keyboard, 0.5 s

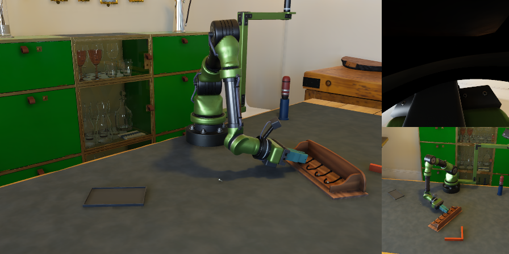R 333 406 1032, 93 29 21, -21 -2 98, 6. Camera 443, 0 29 96, 100 0 0

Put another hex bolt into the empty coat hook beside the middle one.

> f3 k1 j1 x1
